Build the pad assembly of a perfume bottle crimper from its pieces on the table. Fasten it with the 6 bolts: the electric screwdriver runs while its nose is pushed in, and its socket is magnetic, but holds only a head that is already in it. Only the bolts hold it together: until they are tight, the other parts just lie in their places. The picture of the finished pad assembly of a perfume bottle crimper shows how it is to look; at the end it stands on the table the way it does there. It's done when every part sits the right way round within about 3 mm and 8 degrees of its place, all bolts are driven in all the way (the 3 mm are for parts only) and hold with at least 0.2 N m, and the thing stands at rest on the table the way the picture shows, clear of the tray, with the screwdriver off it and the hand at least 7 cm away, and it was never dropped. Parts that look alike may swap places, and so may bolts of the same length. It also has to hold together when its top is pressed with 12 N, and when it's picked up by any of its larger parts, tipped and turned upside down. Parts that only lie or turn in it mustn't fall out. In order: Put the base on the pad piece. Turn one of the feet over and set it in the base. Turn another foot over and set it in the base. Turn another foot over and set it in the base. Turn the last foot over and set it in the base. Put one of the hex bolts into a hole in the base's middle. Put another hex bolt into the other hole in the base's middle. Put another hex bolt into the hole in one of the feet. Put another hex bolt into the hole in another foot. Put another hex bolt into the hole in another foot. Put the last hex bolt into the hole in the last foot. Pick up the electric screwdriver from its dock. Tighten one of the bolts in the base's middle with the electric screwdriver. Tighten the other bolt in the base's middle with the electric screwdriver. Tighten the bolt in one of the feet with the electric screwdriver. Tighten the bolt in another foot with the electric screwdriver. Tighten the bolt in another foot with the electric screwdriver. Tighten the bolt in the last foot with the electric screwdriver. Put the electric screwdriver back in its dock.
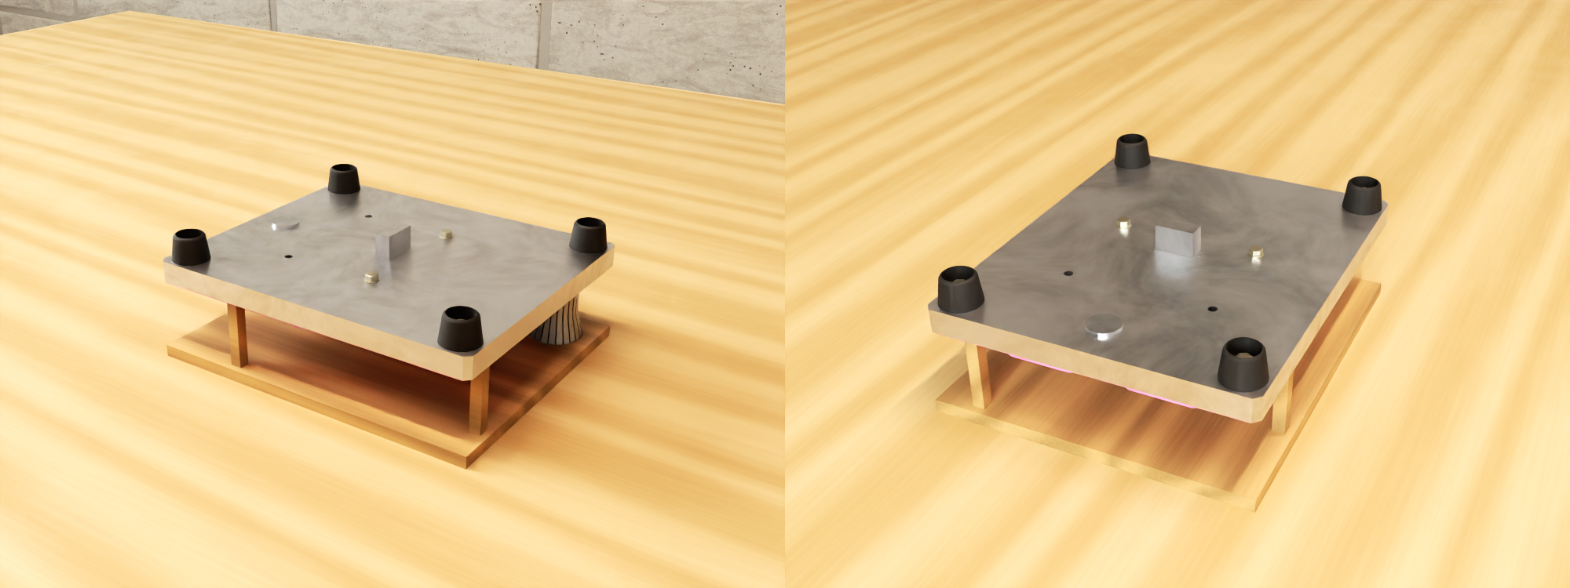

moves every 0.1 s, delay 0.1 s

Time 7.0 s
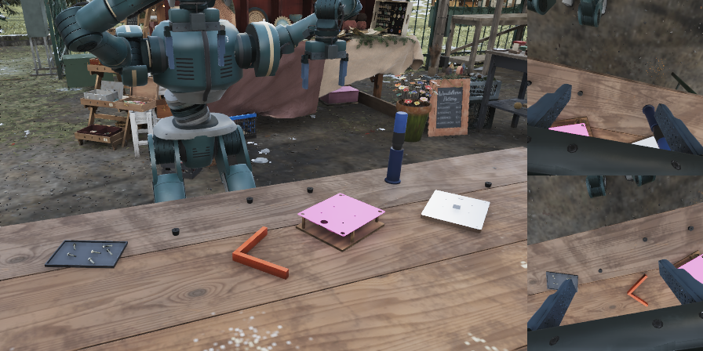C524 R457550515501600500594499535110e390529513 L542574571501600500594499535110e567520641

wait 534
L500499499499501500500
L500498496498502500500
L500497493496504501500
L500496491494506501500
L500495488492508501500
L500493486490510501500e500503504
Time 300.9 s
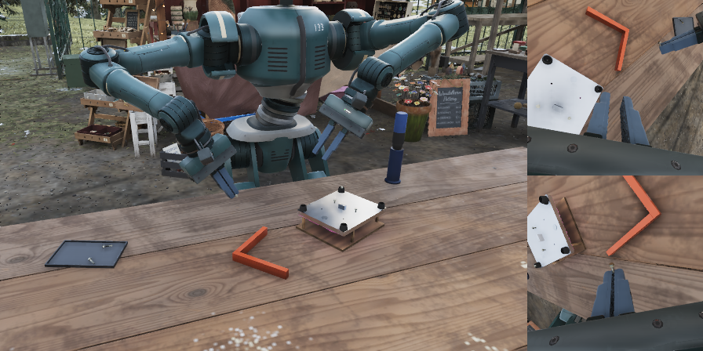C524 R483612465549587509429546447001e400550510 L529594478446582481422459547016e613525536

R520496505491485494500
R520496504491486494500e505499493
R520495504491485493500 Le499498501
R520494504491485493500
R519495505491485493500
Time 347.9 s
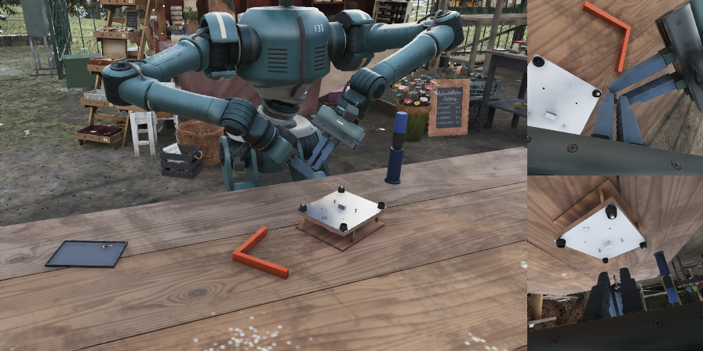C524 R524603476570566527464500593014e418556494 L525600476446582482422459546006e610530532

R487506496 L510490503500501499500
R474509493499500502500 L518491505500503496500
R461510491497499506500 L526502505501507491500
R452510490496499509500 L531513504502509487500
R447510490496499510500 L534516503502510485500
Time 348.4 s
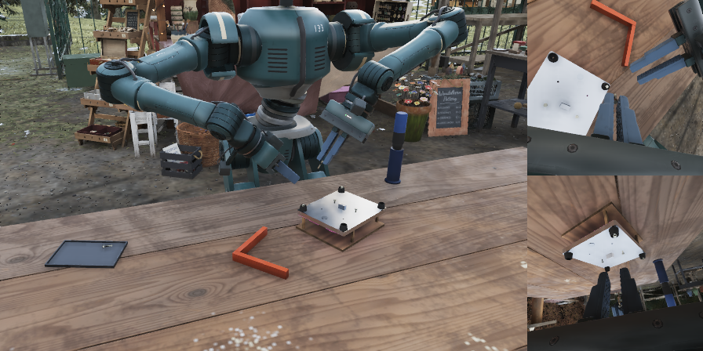C524 R510607473566571526463500593014e410554500 L534599478453587486422465552006e614529535

R446510491496499511500 L535516503502510485500
R448511490496498511500 L536517504502510485500
R448511489495498511500 L537518504502510484500
R447512488495499511500 L536516503502510484500
R445511489496499511500 L534515503502510485500
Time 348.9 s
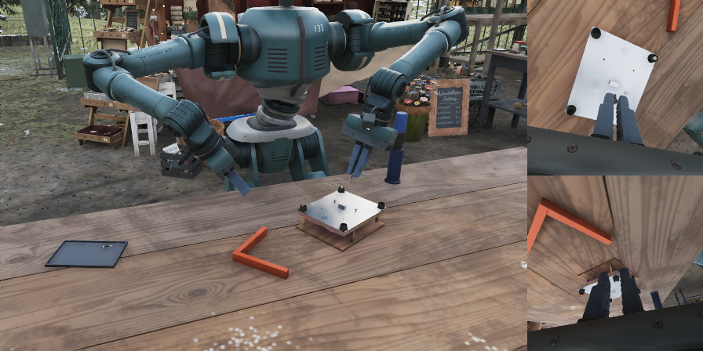C524 R485612468551583521461501592014e402551507 L552607480475597495425483564006e614528535

R445511491496499511500 L532515504502510486500
R445511491495499511500 L528515503502509488500
R445511490495499511500 L522517502501506491500
R446510489496499511500 L514518502500503495500e497503497
R447509488496499511500 L506515501500501498500
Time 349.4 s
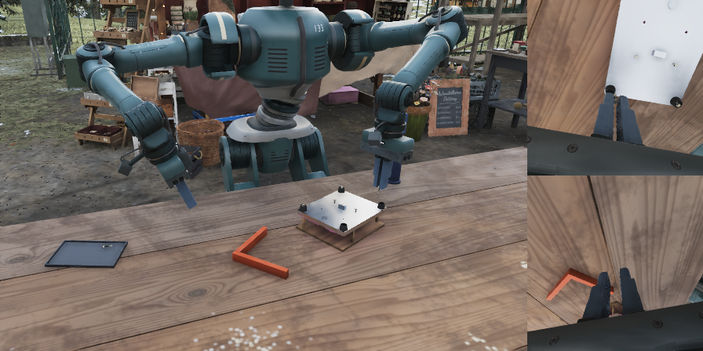C524 R454618463533593514460501591014e395549516 L568616481498600501434498575006e612529534

R446509488495499511500 L501509500
R447510489495498511500 L500504500
R448511490495498511500
R447511491495499511500
R452512492496499510500
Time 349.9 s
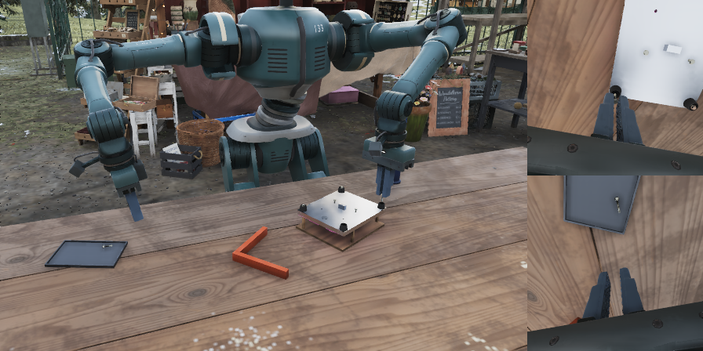C524 R425623457514599507457500590014e392547521 L570620481500600501435499576006e612530534

R462515492497499508500
R473520494497500506500
R485524496498500503500
R493524498499500502500
R498520499
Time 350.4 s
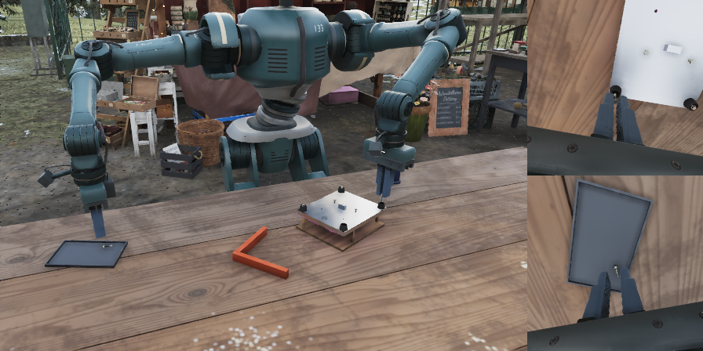C524 R406634454501600501456499590014e393549521 L569620482500600501435499576006e612530534

R499513500
Re502498497
hold
hold
R500501500
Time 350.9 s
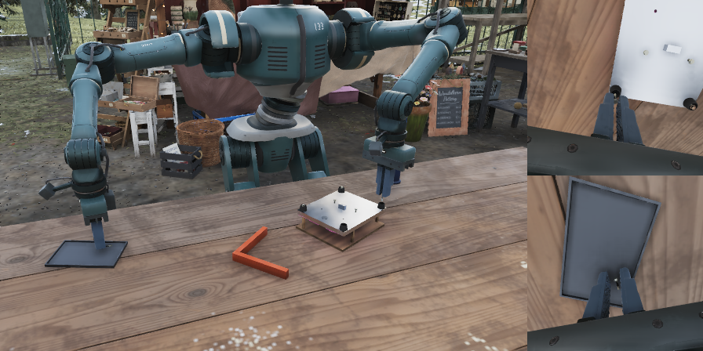C524 R406639454500600501456499590014e394549519 L570620481500600501435499576006e612529533

hold
hold
L500500500
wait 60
L500502500500500499500
L500506501501500498500
L500508501502500498500
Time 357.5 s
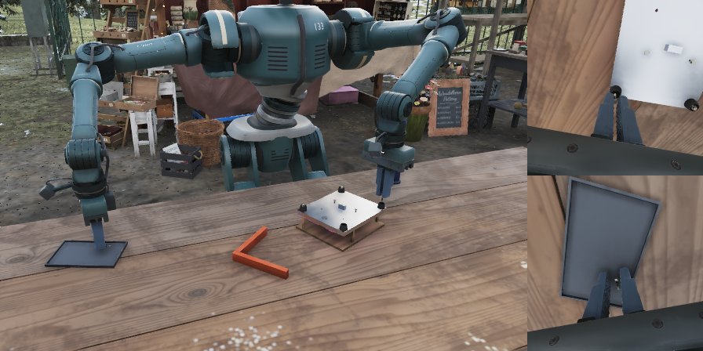C524 R406639454500600501456499590014e394549519 L570621482501600501435500576006e611529533

L500506500
L500503500
L501501500
hold
hold
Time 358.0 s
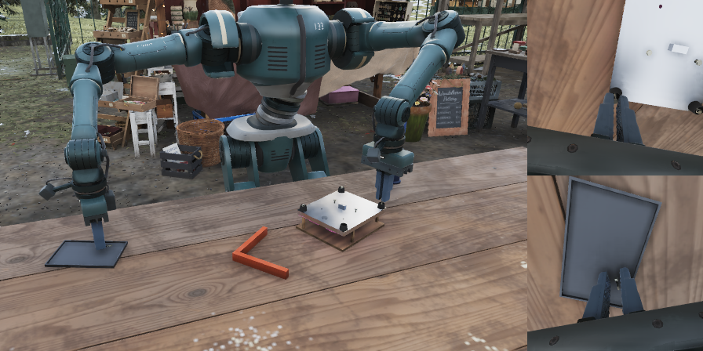C524 R406639454500600501456499590014e394549519 L570623482502600502435499576006e610531532

L500500501
hold
hold
L499501500
hold
L499501500
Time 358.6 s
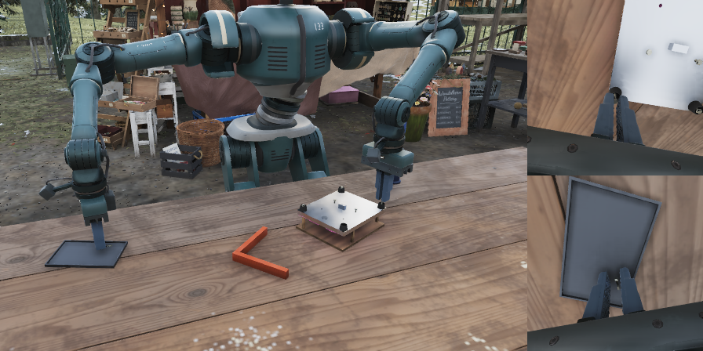C524 R406639454500600501456499590014e394549519 L570623482502600502435499576006e610531532

L500501500
L500502500
hold
hold
hold
hold
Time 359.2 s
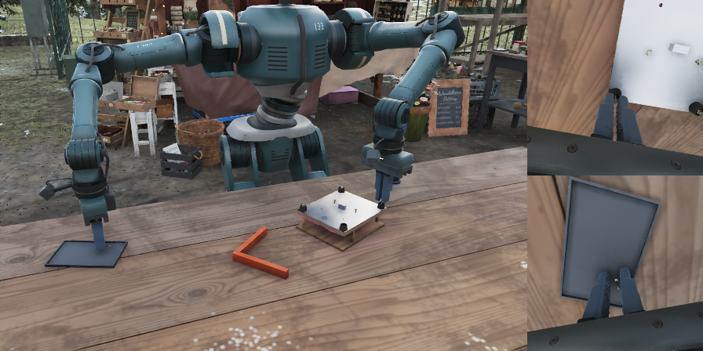C524 R406639454500600501456499590014e394549519 L570624482502600502435499576006e610531532

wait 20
L499501501
L499502501
L499503501
L500504500
hold
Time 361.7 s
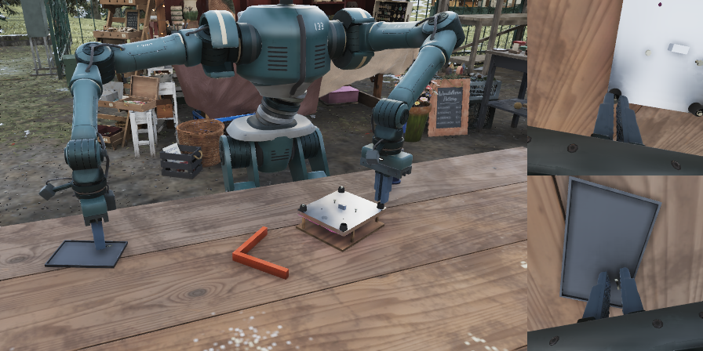C524 R406639454500600501456499590014e394549519 L569625482502600502435499576006e610532532

hold
hold
hold
hold
hold
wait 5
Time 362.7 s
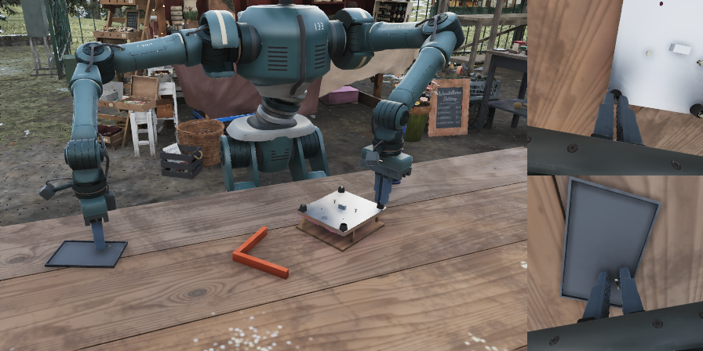C524 R406639454500600501456499590014e394549519 L569625482502600502435499576006e610532532

hold
hold
hold
hold
hold
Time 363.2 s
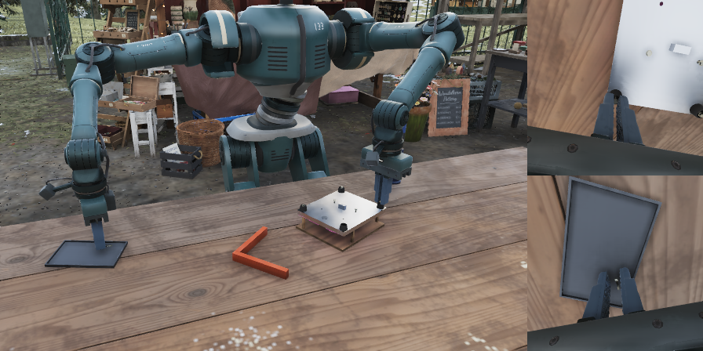C524 R406639454500600501456499590014e394549519 L569625482502600502435499576006e610532532

hold
hold
hold
hold
L501500500
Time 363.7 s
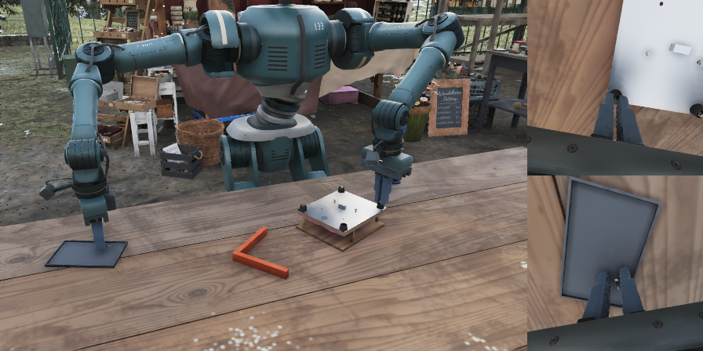C524 R406639454500600501456499590014e394549519 L569625482502600502435499576006e610532532

hold
hold
hold
hold
hold
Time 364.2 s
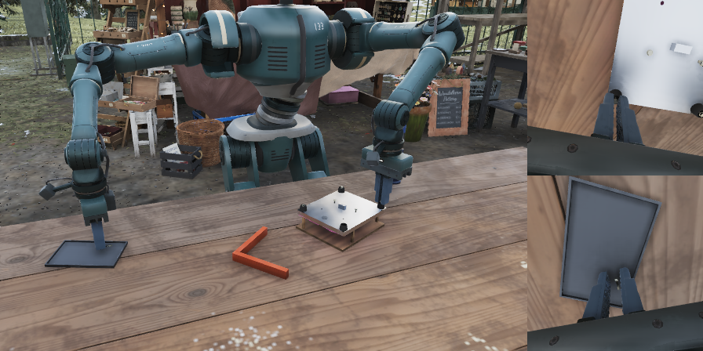C524 R406639454500600501456499590014e394549519 L570625482502600502435499576006e610532532

hold
hold
hold
hold
hold
hold
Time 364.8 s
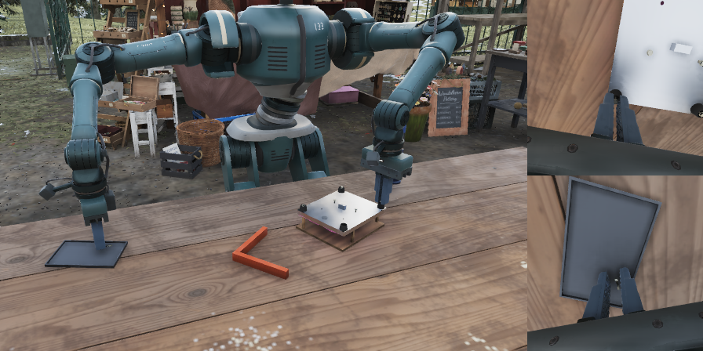C524 R406639454500600501456499590014e394549519 L570625482502600502435499576006e610532532

hold
hold
hold
hold
hold
hold
hold
hold
hold
L500500499
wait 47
R500501500
R500504499
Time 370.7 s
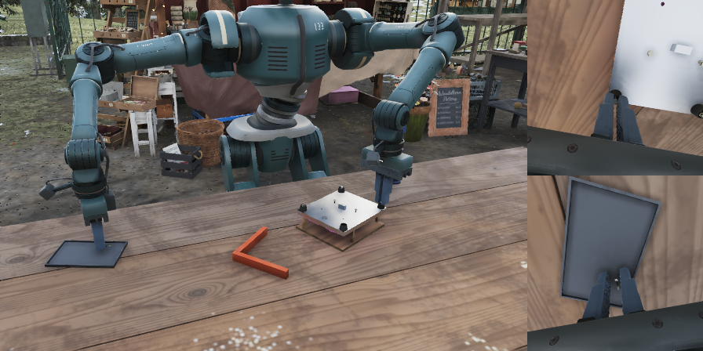C524 R406639454500600501456499590014e394549519 L570625482502600502435499576006e610532532

R500506499
R500506500
hold
R501501500500499500492
hold
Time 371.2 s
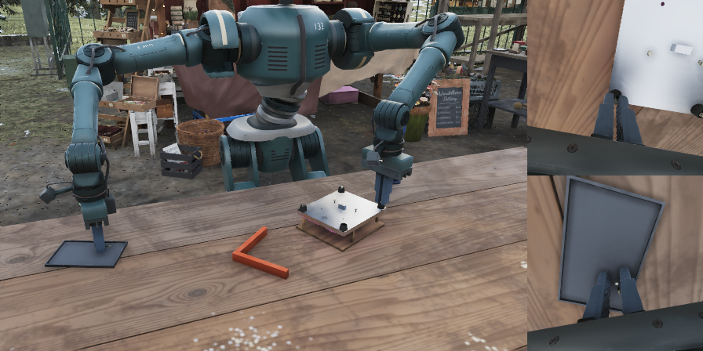C524 R406641453500600501456499590014e394550518 L570625482502600502435499576006e610532532

R500501500
hold
hold
R501501499500500500497
R502501496
R503501494
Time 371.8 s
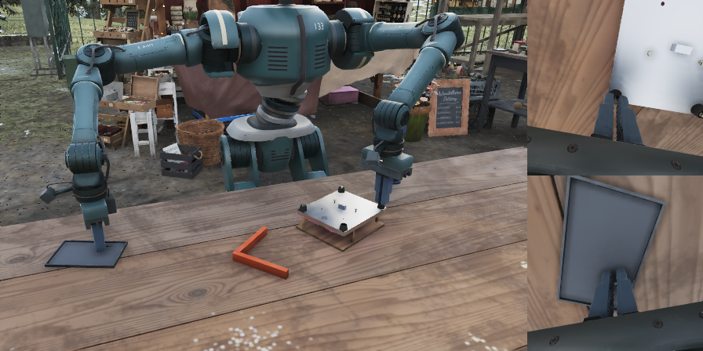C524 R406641453500600501456499590006e394550518 L570625482502600502435499576006e610532532

R504501492500500500506
R503500494
hold
R502500500
R506499502 L500500500
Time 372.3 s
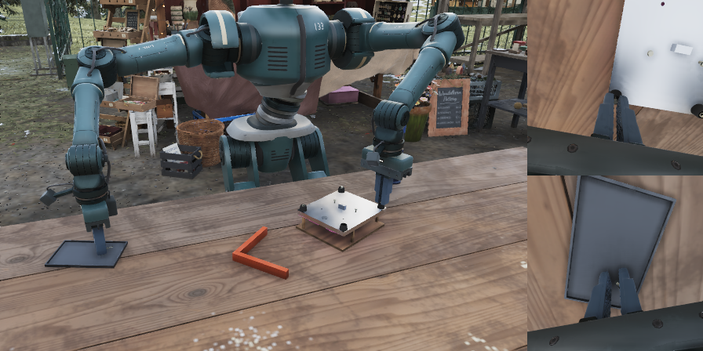C524 R407641451500600502456498590012e396551517 L570626482502600502435499576006e610532532

R508497504
R509496505
R508497505
R507498504
R505499503
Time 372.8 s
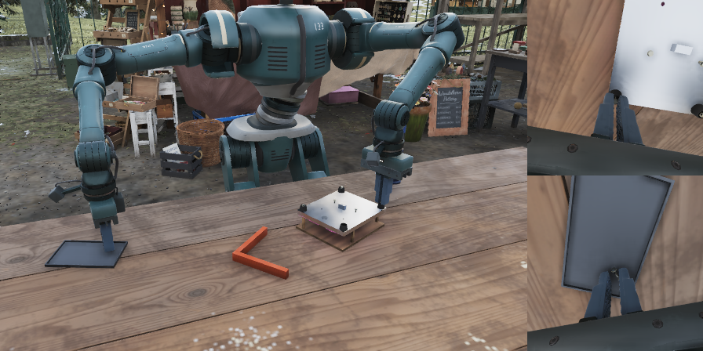C524 R411640453500600501455499590012e395550518 L570625482502600502435499576006e610532532

R502499502
hold
hold
hold
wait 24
R500499500500498500500
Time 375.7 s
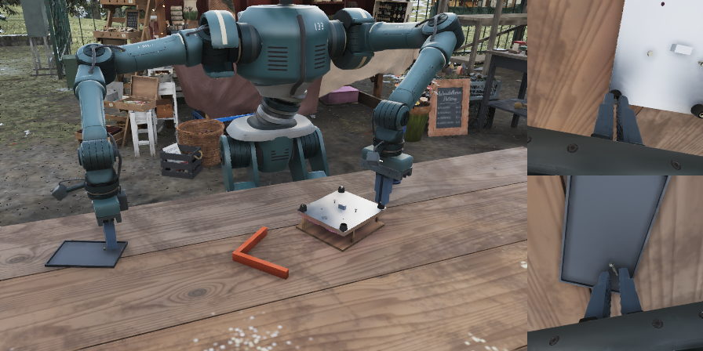C524 R412639454500600502456499590012e394550518 L570626482502600502435499576006e610532532

R500498499500496500500
R500499499500495500500
R500500500500495500500
R500500501500495500500
R500500501500494500500
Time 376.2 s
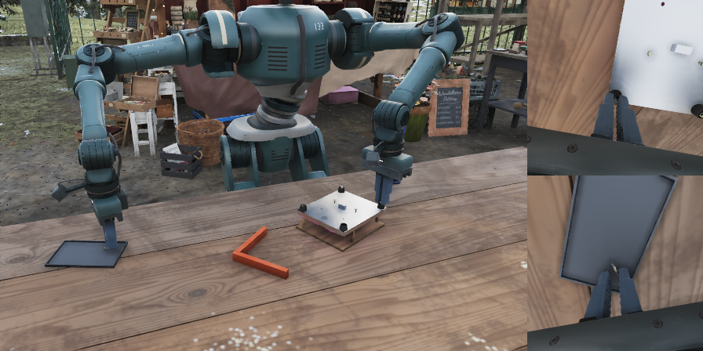C524 R412639454500600502449498586012e394550518 L570626482502600502435499576006e610532532

R500500500500494500500
R500500500500495500503
R500500500500495500500
R499501500500494500500
R499503500500495500496
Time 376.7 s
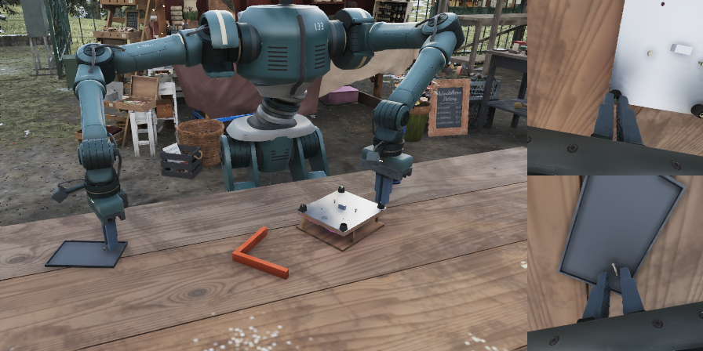C524 R412639454499600501440499580015e394550518 L570626482502600502435499576006e610532532

R500504500
R500505501
R500505501
R500503500
hold
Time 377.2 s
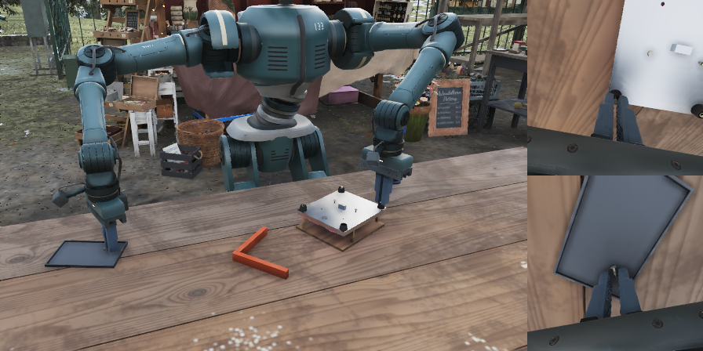C524 R412641454499600502438498578011e395550518 L570625482502600502435499576006e610532532

R500501500500500500489
hold
hold
hold
hold
hold
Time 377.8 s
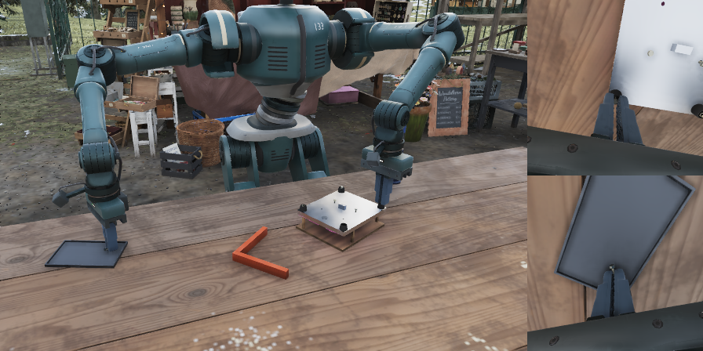C524 R412641454500600501438499578001e395550518 L570626482502600502435499576006e610532532

hold
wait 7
L500500500500500500514
R499493500 L500500500500500500508
R499481500500499500500
R504468500499497499500
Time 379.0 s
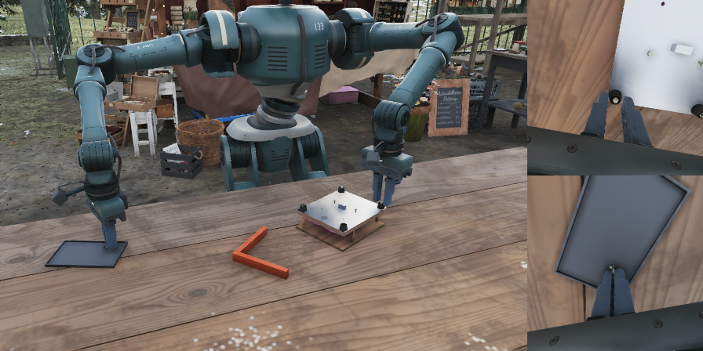C524 R412639454499600502437498578001e394550518 L570626482502600502435499576015e610532532

R509461502499494498500 L500500500
R515467503499489496500
R521481503499484495500
R526491503499482494500 L499493500
R527495504499482494500 L499483500
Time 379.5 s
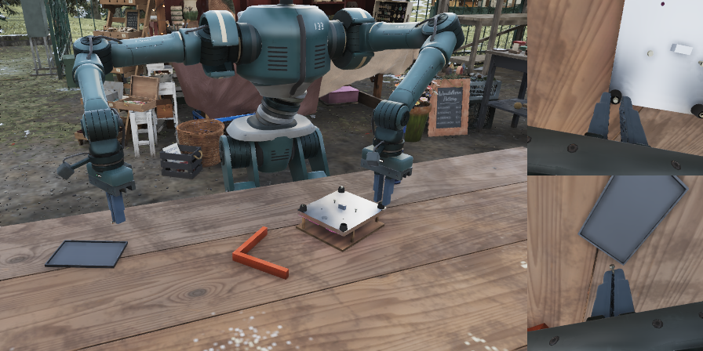C524 R420624455505600500423504564001e391546523 L570625482502600503435499576014e610532532

R527496505498483494500 L491477499500498504500
R526496505498482494500 L480476499499494509500
R525496504498482494500 L472477498498492512500
R526496505498482494500 L469479497497491514500
R525495506498482494500 L467480497498490515500
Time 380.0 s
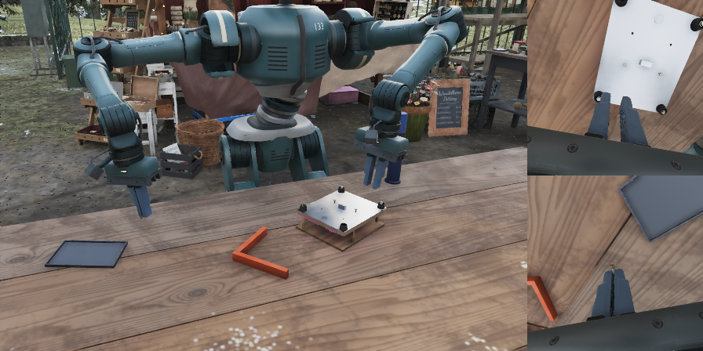C524 R434621458516599500408515535001e392546523 L560613481488599500429492570014e612528534

R525495506498483494500 L467480496498490515504
R525495505498483495500 L466480496497490514500
R525495506498482495500 L467479496497490514500e501497502
R524495506498482494500 L468480496497490515500
R524495506498482494500 L469481496498491515500
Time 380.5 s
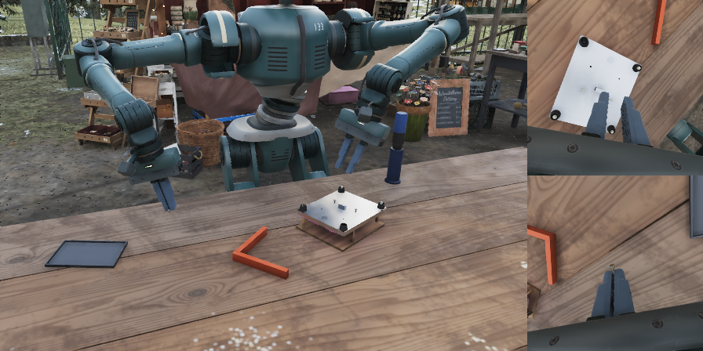C524 R448619461526597503403526502001e393547521 L542602479463592490422474556018e614527535

R525495505498482494500e505500491 L473484496498492513500
R525496505498482494500 L477487496498493510503
R525496505498482494500 L483490498498495508500
R525496506498482495500 L489493500499497506494
R526495505497483495500 L494496500500498503500
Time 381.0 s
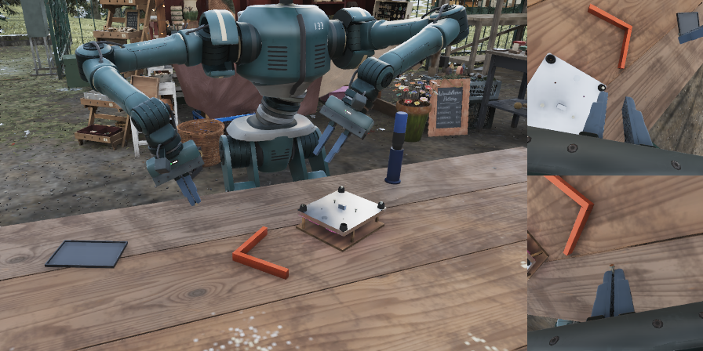C524 R461616464534593510412536468001e395548516 L530594478447583482422460548020e614527535

R527495505496483494500 L497498500500499501500
R526496505495484493500
R525496504494485492500 L501500500
R526495504492485492500
R525494504491485492500
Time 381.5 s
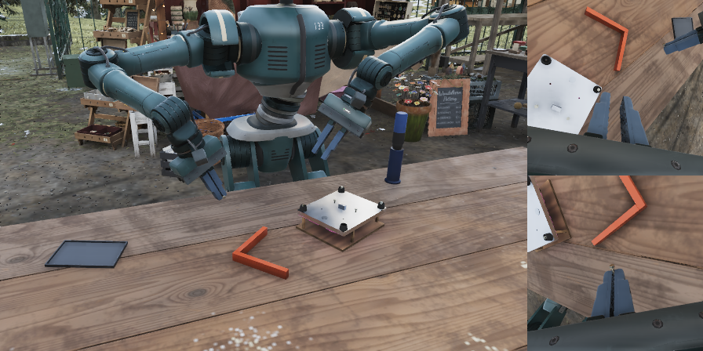C524 R476614466542590513431541440001e399551511 L529593478446582481422459546015e614527535

R525495504491485492500
R525496504492485492500e506501493
R525495505492485492500
R525494505492486491500
R525494505492486491500
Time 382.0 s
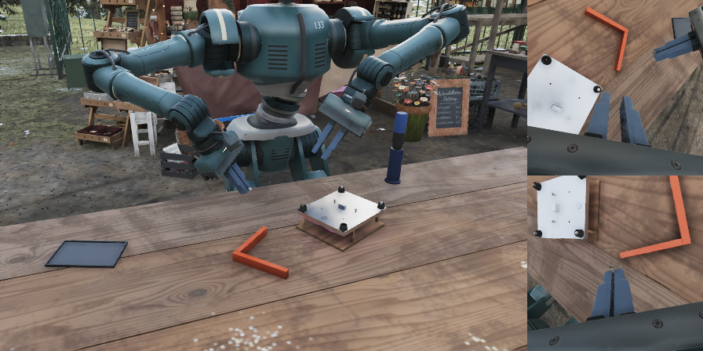C524 R490611468552585511458537417001e402552508 L529594478446582481422459546015e614527535

R525494505491485492500
R525495505491485492500
R525494506492485492500 L500500500
R525494506492486492500
R524494506492486492500
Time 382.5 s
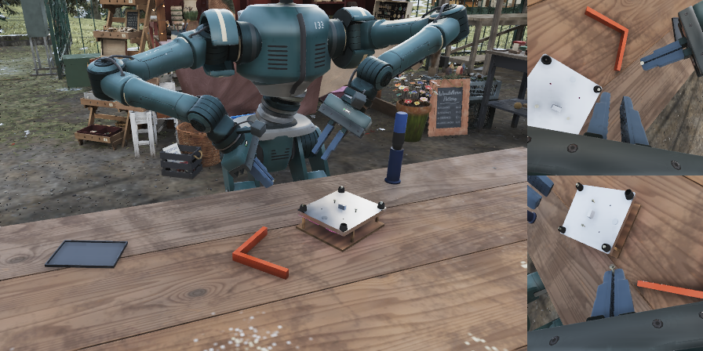C524 R503607471561578514488527404001e406555504 L529594478446582481422459547015e614527535

R524495506492485492500
R524495505491485492500
R524495505491486492500e513505490
R524495505492486492500
R522496505493487493500
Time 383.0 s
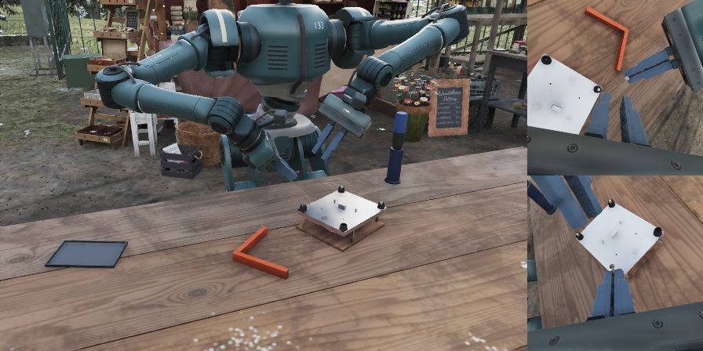C524 R517605474567571520518510402001e412559499 L529594478446582481422459547015e614527535

R518496504494489494500
R513497503495492495500
R509498502497494497500
R505499501498497498500
hold
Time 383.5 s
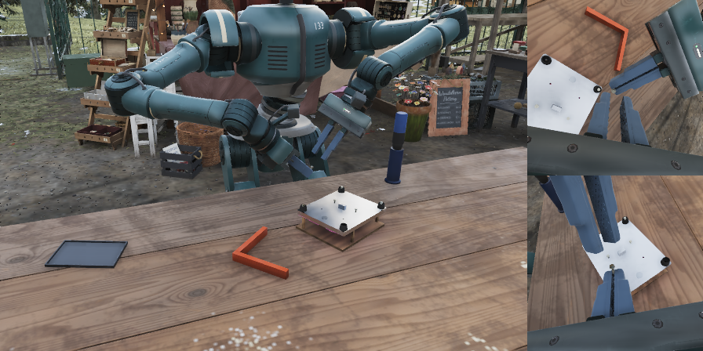C524 R524603476570567525534499406001e418562495 L529594478446582481422459547015e614527535

hold
hold
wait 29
L499502499
L497507498499500502500
L495511498498500503500
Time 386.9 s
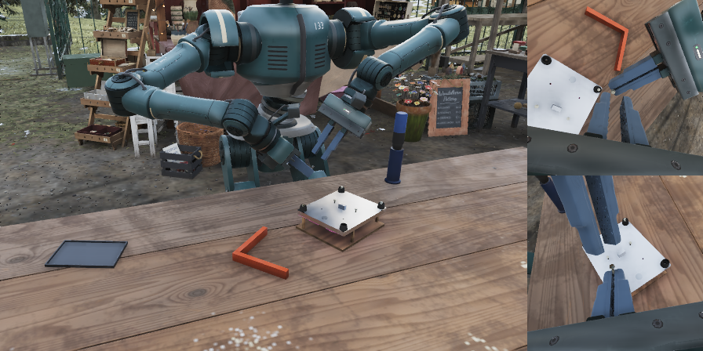C524 R525603476570567524534498406001e419562495 L529594477446582481422459547015e614527535

L494511497
L494509498499500501500
L495507498
L497505499
L499503499
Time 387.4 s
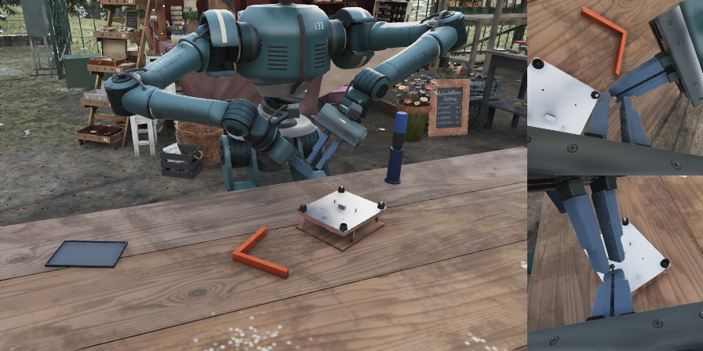C524 R525603476570567524534498406001e419562495 L526599476443579479423457547015e613531534

hold
L500500500
L500500500500500500485
hold
hold
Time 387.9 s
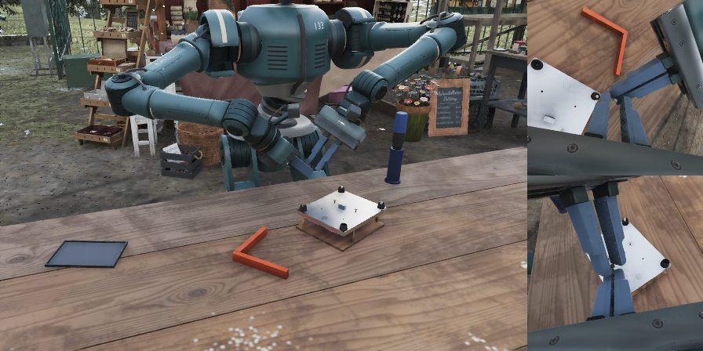C524 R525603476570567524534498406001e419562495 L525600476443580479423457547011e612532533

hold
hold
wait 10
R500500500500500500514
hold
hold
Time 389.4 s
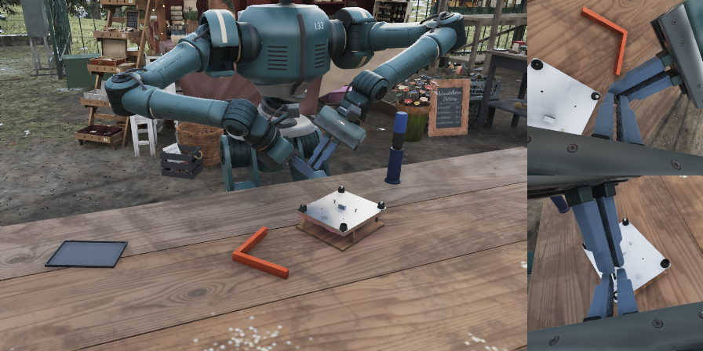C524 R524603476570567525534498406011e419562495 L525600476443580479423457547006e612532533

L500500500
R497501499 L502498500
R488504495501500500500 L508492501501501499500
R481504489503501498524 L513491498501503495500
R479496484508504495500 L512502491501506490500
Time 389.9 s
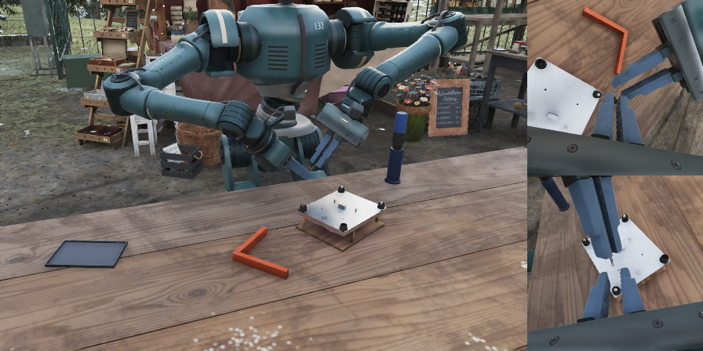C524 R520604474571566525534500406021e416563497 L529597476445581481423459549006e613530534

R479489481513505492540 L510512485502508486500
R480484478514506491535 L510516483503510485500
R482482478514506491540 L511515483503510484500
R483482479514506491540 L512515484502510484500
R484484480514505491540 L512516484502510484500
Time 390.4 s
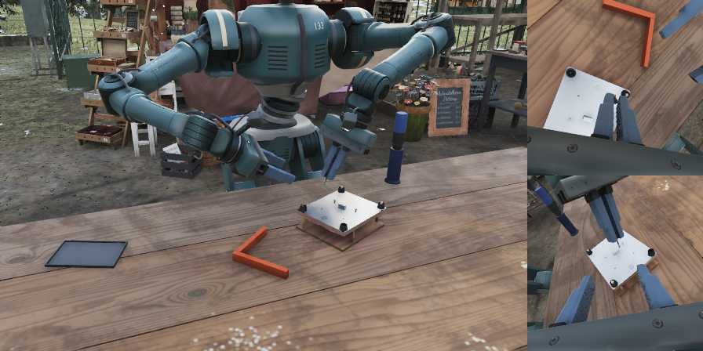C524 R510597464582548531526517405061e413563500 L534604468465593492423476560006e603531528

R486486482512504492537 L512516483502510484500
R489489486509504494535 L512516482502510485500
R492492490506503496500 L512515482502509485500
R495495494504502497500 L510516484502508486500
R498498498 L507517488501506490500
